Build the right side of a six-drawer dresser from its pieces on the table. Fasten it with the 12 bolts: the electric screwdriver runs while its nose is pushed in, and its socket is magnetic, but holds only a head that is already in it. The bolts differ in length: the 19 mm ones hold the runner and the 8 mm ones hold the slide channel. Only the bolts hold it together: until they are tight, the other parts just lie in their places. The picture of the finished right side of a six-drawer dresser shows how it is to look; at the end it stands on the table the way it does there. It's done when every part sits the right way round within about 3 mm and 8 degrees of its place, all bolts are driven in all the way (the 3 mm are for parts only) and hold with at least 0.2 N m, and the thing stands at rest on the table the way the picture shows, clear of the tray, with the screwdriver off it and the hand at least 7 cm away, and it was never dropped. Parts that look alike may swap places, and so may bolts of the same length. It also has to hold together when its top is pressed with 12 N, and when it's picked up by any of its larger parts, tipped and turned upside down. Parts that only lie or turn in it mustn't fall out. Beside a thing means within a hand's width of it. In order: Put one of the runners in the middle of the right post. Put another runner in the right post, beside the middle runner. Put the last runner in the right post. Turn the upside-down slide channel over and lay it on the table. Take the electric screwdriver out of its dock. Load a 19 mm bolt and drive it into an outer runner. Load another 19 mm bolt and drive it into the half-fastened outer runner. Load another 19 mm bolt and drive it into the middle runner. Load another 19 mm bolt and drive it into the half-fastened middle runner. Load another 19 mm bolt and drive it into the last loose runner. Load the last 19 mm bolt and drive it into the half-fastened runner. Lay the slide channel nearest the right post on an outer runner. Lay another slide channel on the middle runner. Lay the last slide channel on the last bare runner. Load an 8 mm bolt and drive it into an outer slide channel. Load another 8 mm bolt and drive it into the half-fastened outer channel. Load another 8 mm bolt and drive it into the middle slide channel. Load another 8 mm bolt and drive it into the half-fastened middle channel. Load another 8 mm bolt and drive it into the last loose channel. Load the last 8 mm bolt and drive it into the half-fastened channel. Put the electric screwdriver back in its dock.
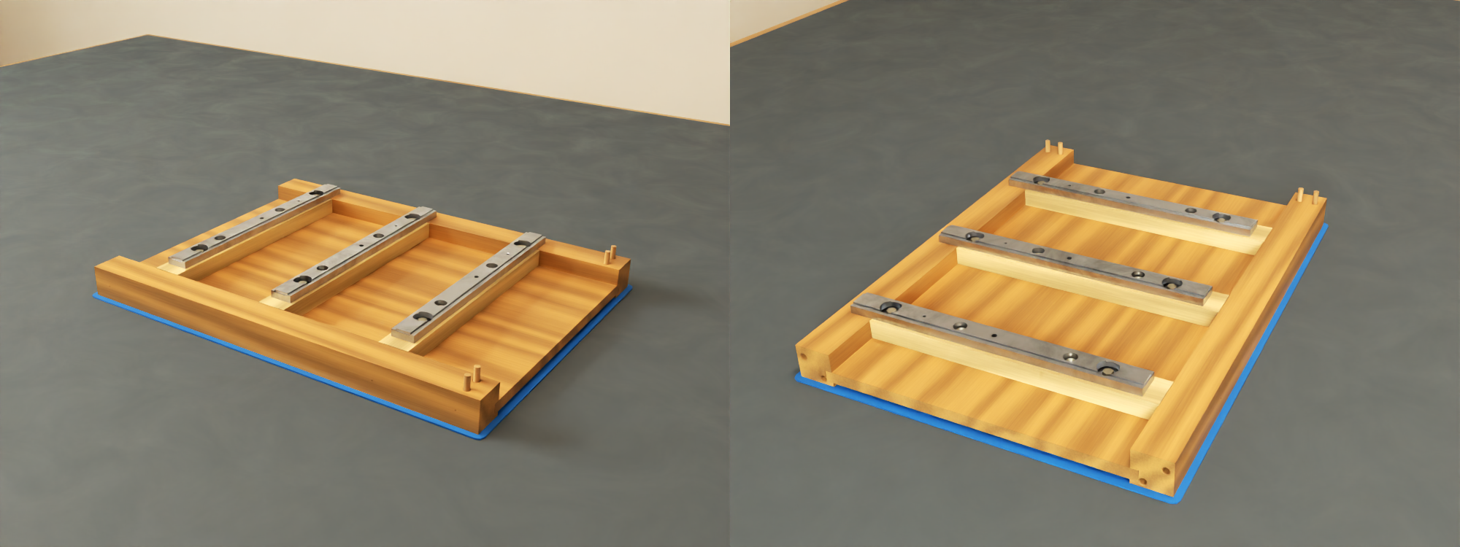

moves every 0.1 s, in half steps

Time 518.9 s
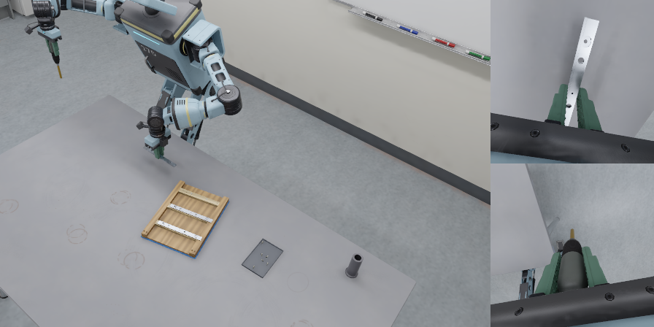C545 R296797717500600500420500559031e287766790 L432853609500600500558500581016e505782626

L571496428500490500500
L569496428500490500500
L571498428500490500500
L571498428498490500500e521486511
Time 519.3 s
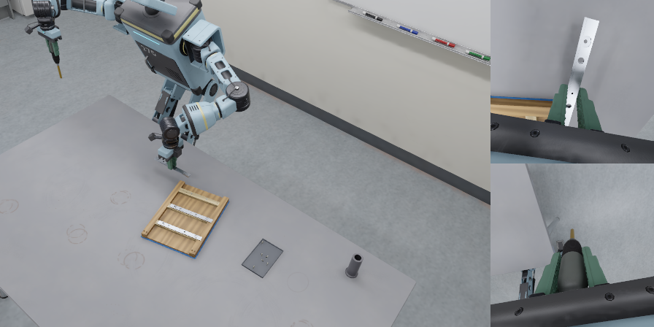C545 R296797717500600500420500559031e287766790 L447853593500600501552499586016e513780630

L571498428498490500500
L569498428500490500500
L571498428500490500500
L571496428498492500500
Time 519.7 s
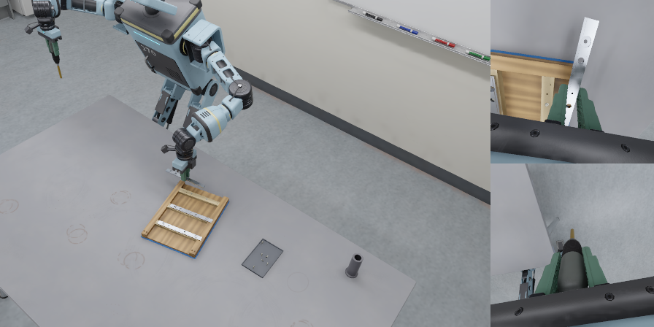C545 R296797717500600500420500559031e287765790 L463852576500600500545500589016e515778631

L571498432498492500500
L567498434500490498500
L555498444500492498500
L537500460498496500500
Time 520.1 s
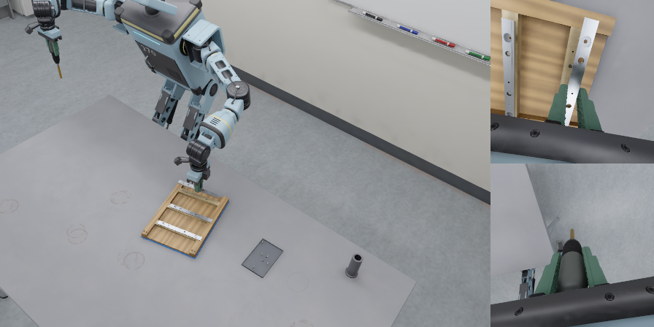C545 R296797716500600500420500559031e287765790 L478852562500600501539499592016e512779629

L523500477498496500500
L507498489
hold
L500498500
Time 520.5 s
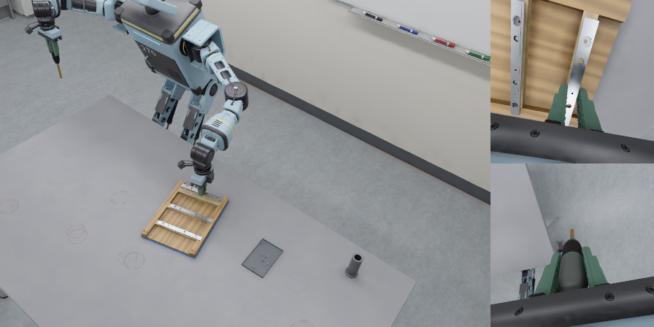C545 R296797717500600500420500559031e287765790 L480852559500600500538500593016e510780628

hold
hold
hold
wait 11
L500508502
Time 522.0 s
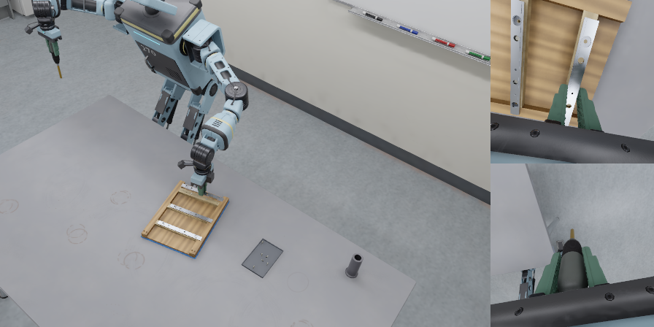C545 R296797717500600500420500559031e287765790 L480852559500600500538500593016e511780628

L498526504
L495536505
L496528503500502500500
L498514500
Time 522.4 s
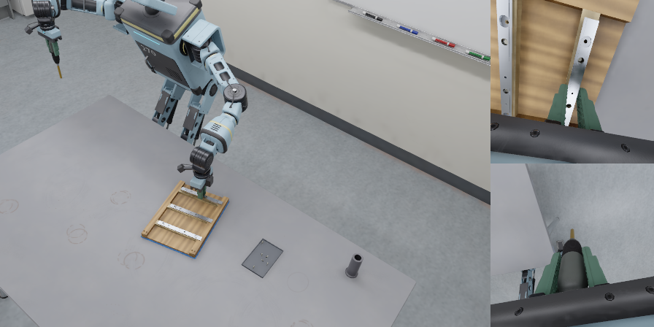C545 R296797716500600500420500559031e287765790 L480858560500600500538500592016e510782628

L500506500500500500500
hold
L500502500
L500504500
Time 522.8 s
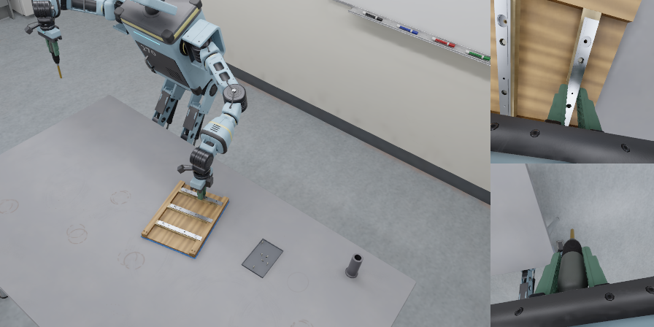C545 R296797717500600500420500559031e287765790 L480859560500600500538500592016e509782628

L500504500
L500504500
L498504498500498500500
L499504496
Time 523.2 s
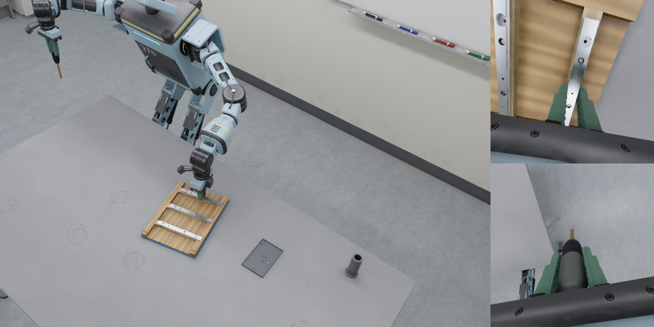C545 R296797717500600500420500559031e287765790 L480860560500600500538500593016e509783628

L500504496500498500500
L502504498
L504504500500502500500
L504504502500504500500
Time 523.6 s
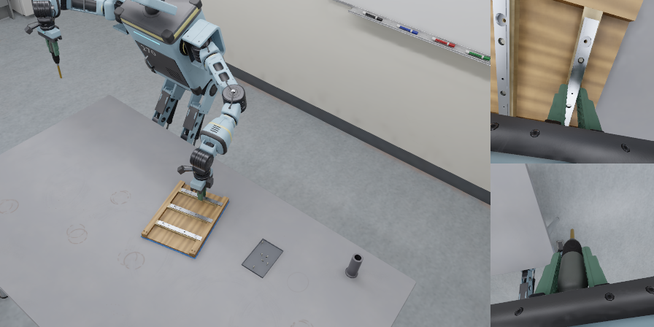C545 R296797717500600500420500559031e287765790 L480860560500600500538500592016e508783628

L501504504
L499502506
L497502506500498500500
L496502503
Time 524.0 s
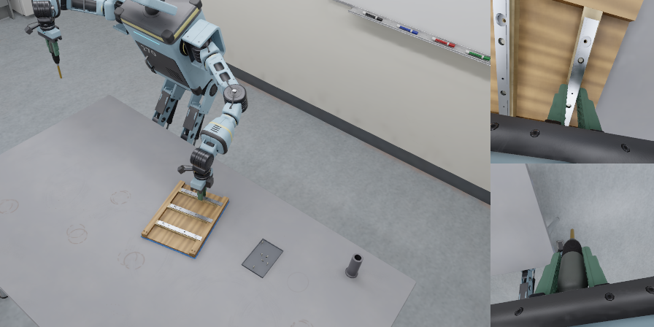C545 R296797716500600500420500559031e287765790 L480860560500600499538501593016e510783628

L496502501502498498500
L496502500
L496502498500502500500
L498502498
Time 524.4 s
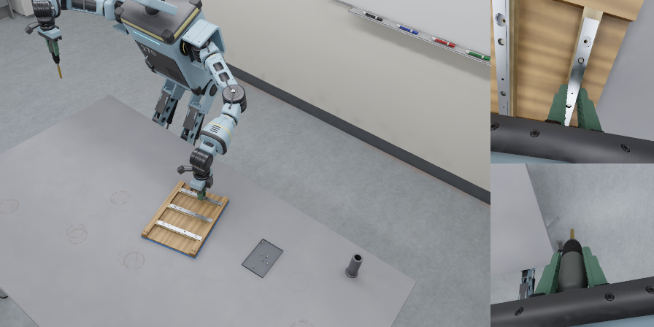C545 R296797717500600500420500559031e287765790 L480860560501600500538500592016e508783628

L500504500
L500504502500500500500
hold
hold
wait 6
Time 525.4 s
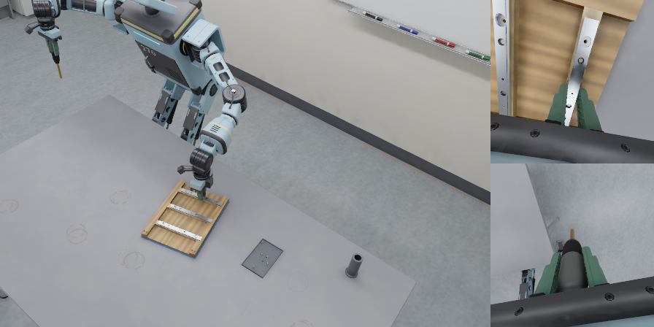C545 R296797717500600500420500559031e287765790 L480860560501600500538500592016e509783628

hold
hold
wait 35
L500504500502500500525
hold
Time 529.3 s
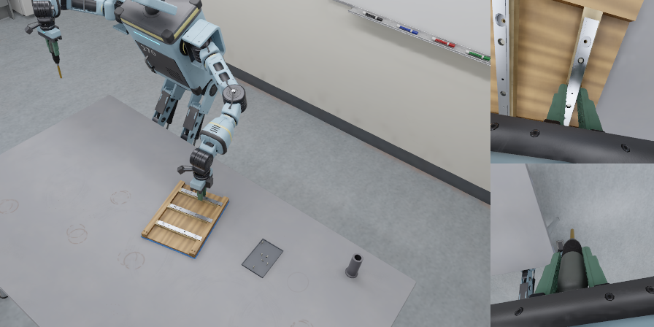C545 R296797717500600500420500559031e287765790 L480860560501600500538500592024e508783628

L500500500500500500500
hold
L502494500
L502484500e504486500
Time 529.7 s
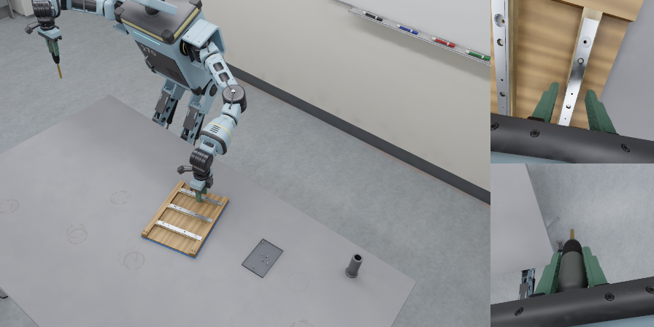C545 R296797717500600500420500559031e287765790 L480860560501600500538500592041e509783628

L500470500
L500448500
L500428500
L500418498
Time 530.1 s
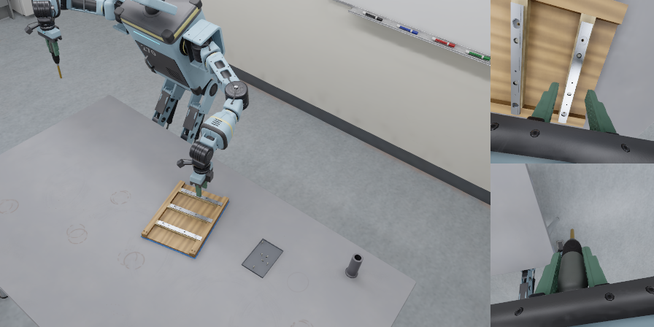C545 R296797716500600500420500559031e287765790 L480849560501600500538500592041e511778629

L500420500
L500436500
L500456500
L500478500
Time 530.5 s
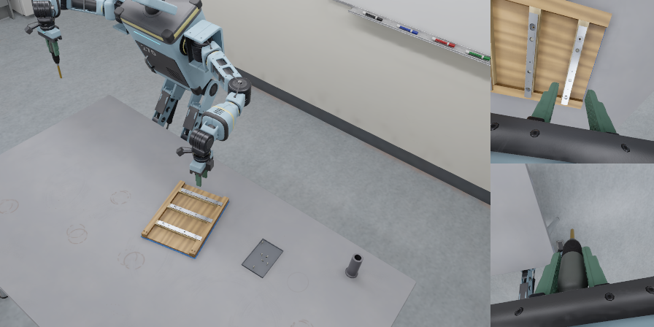C545 R296797717500600500420500559031e287765790 L480834560501600500538500592041e513774629

hold
hold
hold
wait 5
B500501500
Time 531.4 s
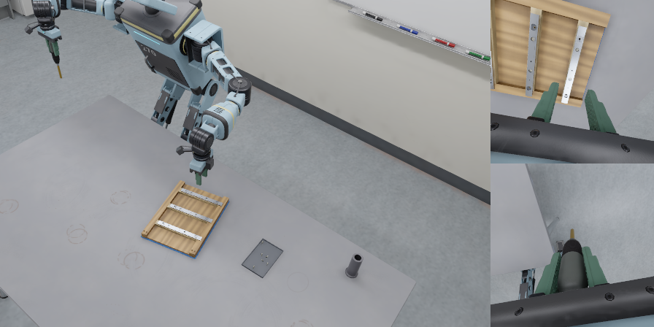C545 R296797717500600500420500559031e287765790 L480833559501600500538500592041e513774629

B500503500
B500505501
B501507501
B501508501
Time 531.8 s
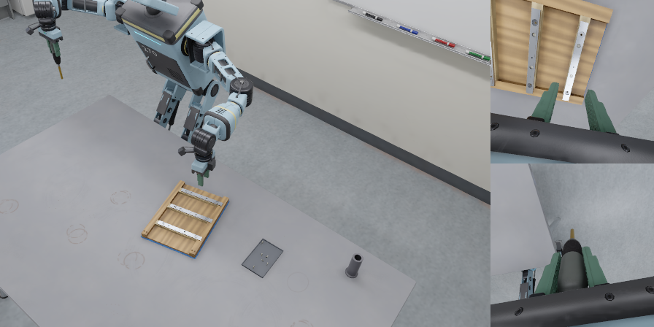C545 R298797715500600500419500559031e289765788 L482833558501600500538500592041e515774628

B501510501
B501512502
B501514502
B502516502
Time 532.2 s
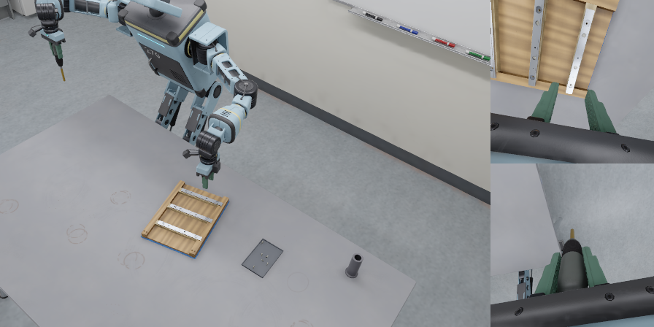C545 R302797710500600500419500559031e292765784 L487833555501600500538500593041e519774625

B502518502
B502520502
B502521502
B502522503
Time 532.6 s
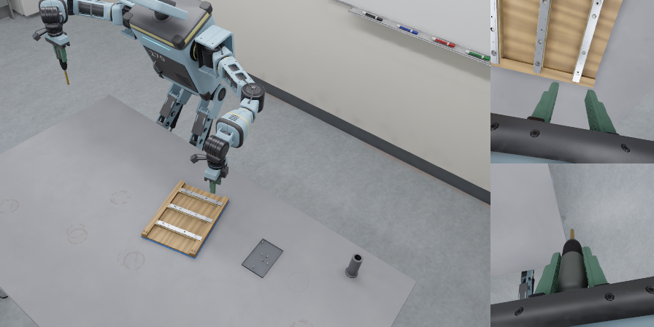C545 R309797703500600500419500558031e299765777 L495833549501600500537500593041e526774620

B502524503
B502526503
B502527503
B502529504
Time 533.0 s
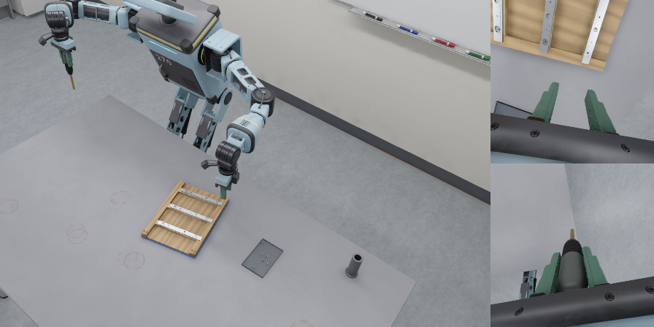C545 R319797694500600500418500557031e307765769 L506834542501600500536500593041e536774613

B503530504
B503531504
B503532504
B503533504
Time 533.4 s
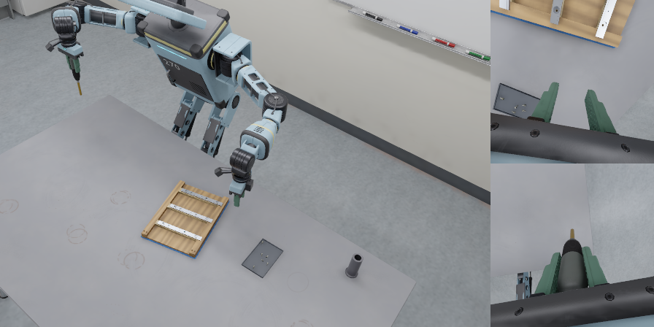C545 R330797683500600500417500556031e317765758 L519833533501600500535500594041e548774605

B503534504
B503536504
B503537504
B503537505
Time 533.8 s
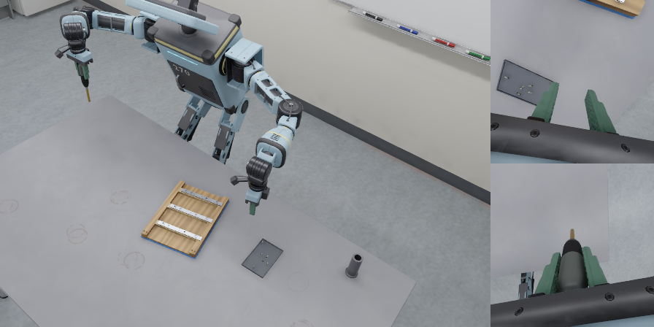C545 R343797672500600500417500555031e329765746 L534834524501600500534500594041e562774596

B504537505
B504538505
B503539505
B503539505
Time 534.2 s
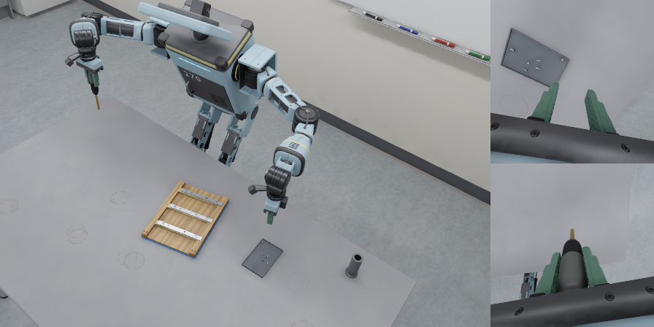C545 R357797659500600500416500554031e342765733 L550834514501600500532499595041e577774587

B504540504
B504540504
B503540505
B503540505
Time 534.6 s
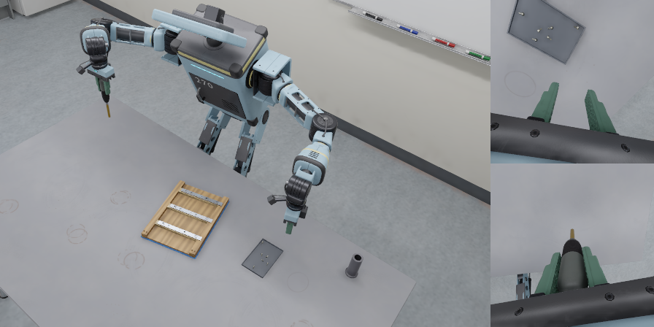C545 R371798646500600500415500553031e355765720 L567834504501600500531499595041e593774577

B504540505
B504540505
B503540505
B503539505
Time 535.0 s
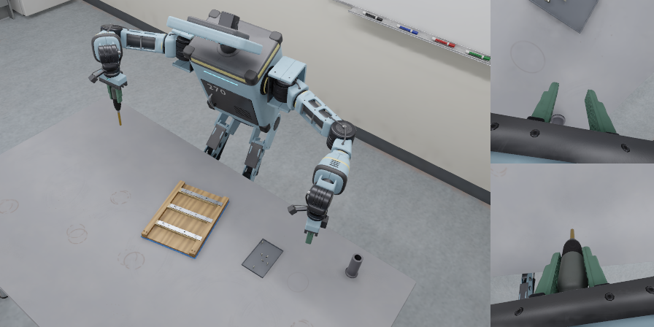C545 R386797633500600500414500552031e369765707 L584834494501600500529499596041e609774568

B504538505
B504538505
B503538504
B503537504
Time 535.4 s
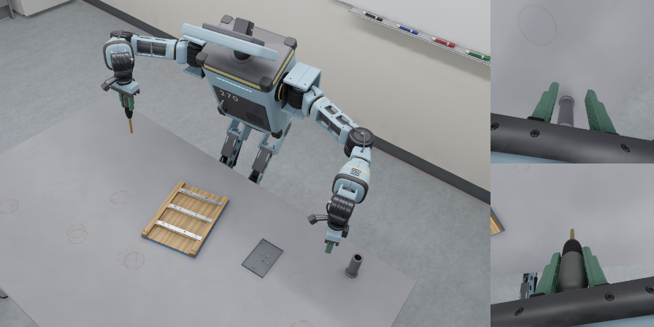C545 R401797621500600500414500550031e382765695 L600834485501600500528499596041e624774559

B503536505
B503536505
B503535504
B503534504
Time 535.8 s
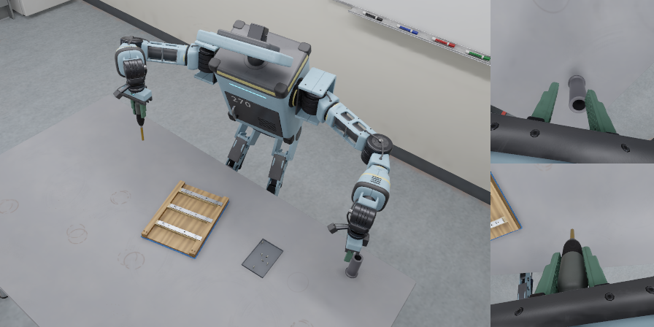C545 R414797610500600500413500549031e395765683 L616834477501600500527500596041e639774551

B503532504
B503531504
B503530503
B503529503
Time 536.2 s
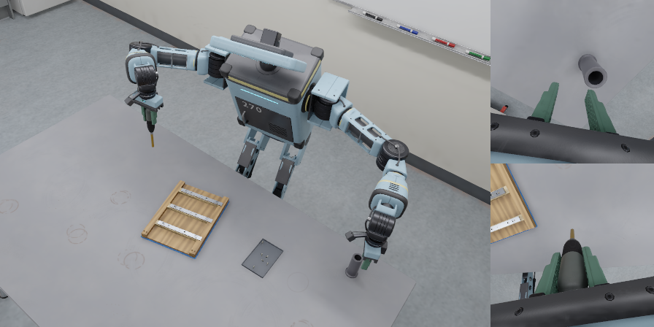C545 R425797602500600500412500548031e406765674 L628833471501600500526500597041e651774544

B502527503
B502526504
B502524503
B502523503
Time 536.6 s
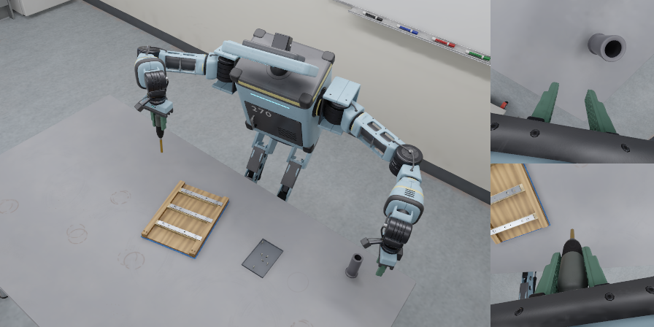C545 R436797594500600500412500547031e416765666 L641834465500600500525500597041e662774539

B502521503
B502519502
B502517502
B501516502
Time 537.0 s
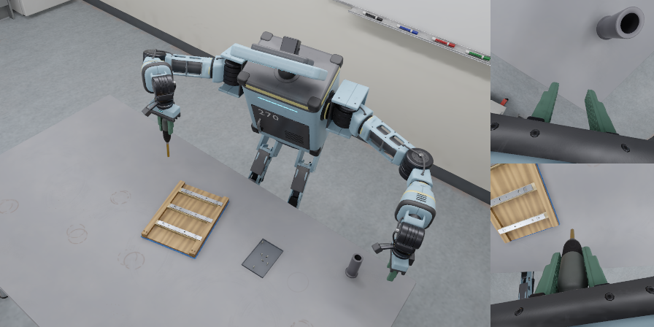C545 R443797588500600500411500547031e423765660 L649834460501600500524500597041e670774535

B501515502
B501513501
B501510501
B501508501
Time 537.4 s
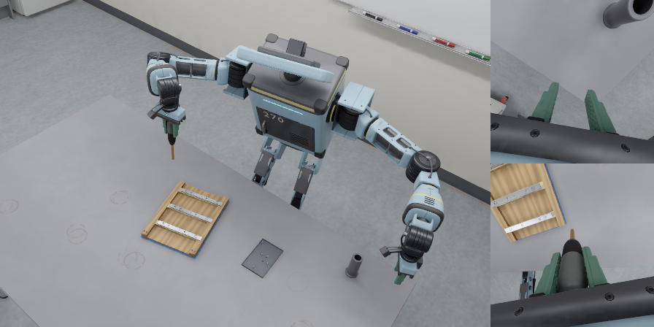C545 R448797584500600500411500546031e428765656 L654834458500600500523499597041e675774532

B501507501
B501505501
hold
hold
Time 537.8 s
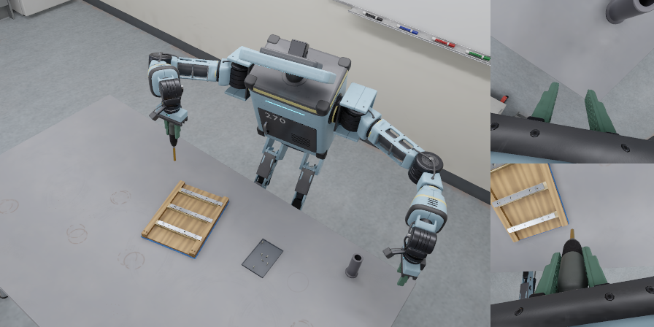C545 R450797583500600500411500546031e430765654 L656834457500600500523499597041e678774531

hold
hold
hold
hold
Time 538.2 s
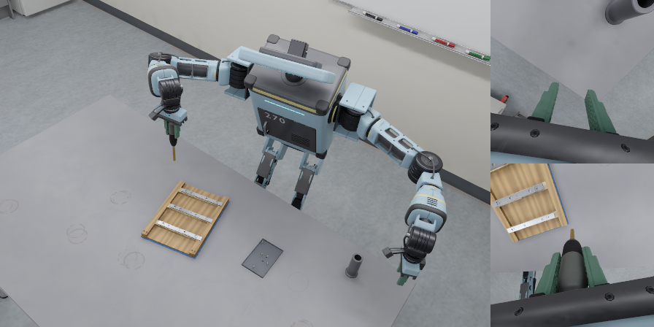C545 R450797583500600500411500546031e429765654 L656834457501600500523500597041e677774531

hold
hold
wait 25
L498500500500500500503
R509498493498500498500 L490500503500494500500
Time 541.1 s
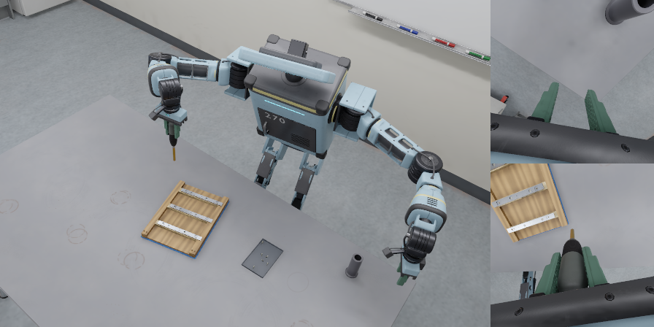C545 R450797583500600500411500546031e429765654 L656834457501600500523500597043e677774531

R520498484497500494500 L475500509500484500494
R534500472494500487500 L452500516500468500500
R547502459490500483500 L429500523500454500494
R554504454491500479500 L412500529500446500500
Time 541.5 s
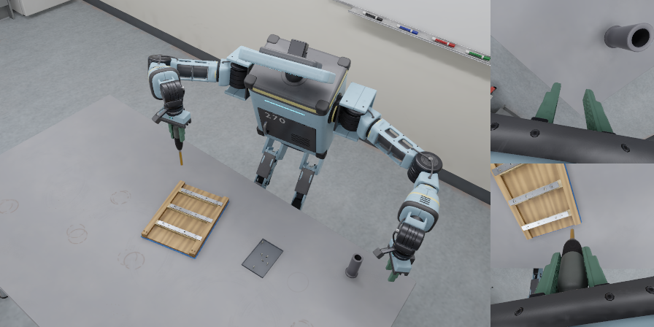C545 R457798577509599495412510546031e430766650 L645833461501600500500500600035e677774531

R558504451489500478500 L405500533500440500500
R560506451489500478500 L403500534500438500500
R560506451489500478500 L403500534500438500495
R561508449489500478500e504510470 L403500534500438500500
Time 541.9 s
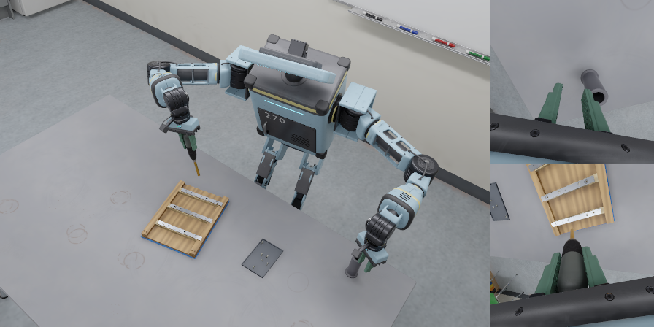C545 R470799566525596487415528544031e430769643 L624834468501600500456500590030e673776528

R559510449487502478500 L403500534500438500500
R561510449487500476500 L403500532500438502500e461500475
R562510451489500476500 L403500534500438502495
R558512453489500478500 L403498534500438500500
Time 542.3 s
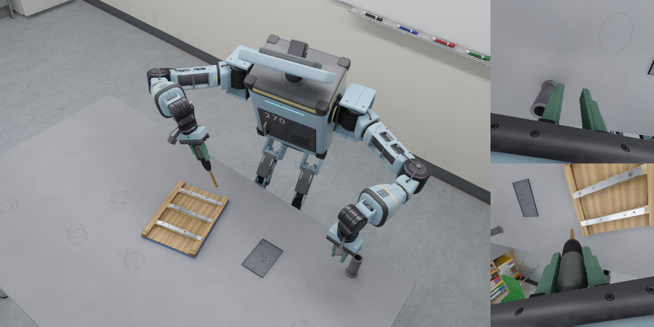C545 R482802557540590480421544542031e432773635 L605834475500600500423500564025e664776522

R554510454488500480500 L403500532500438500500
R540508467492500487500 L403500532500438500500
R525504479495500491500 L405500533500438500495
R511502491 L405500535500438500500
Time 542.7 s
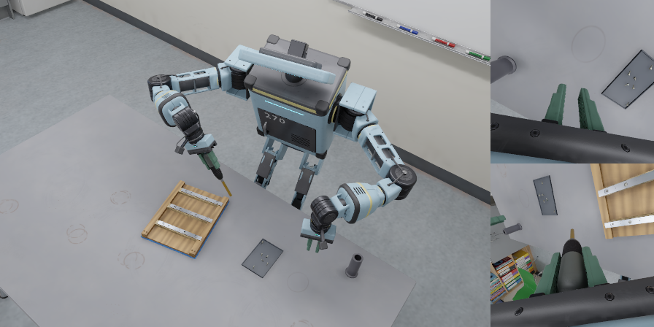C545 R492804547551582474427557538031e433777630 L581833483500600501401500517020e650778516

L403502532500438500500e426502481
L401502532500438500500
L401500534498438500495
L403500534498438502500
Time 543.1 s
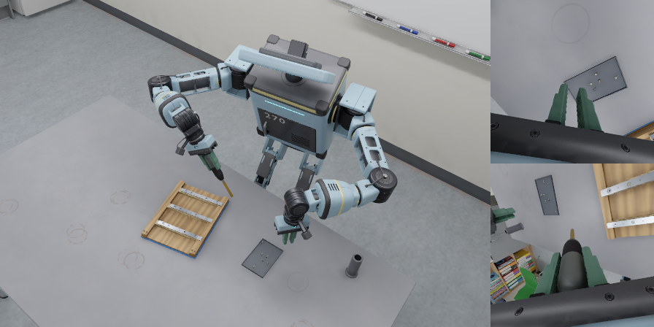C545 R493804547551582474428557538031e433777630 L559834491501600500405501470015e632779513

L407502533500438502500
R500498500 L420512528500448500500
L437524522500460500500
L462530513500474502500
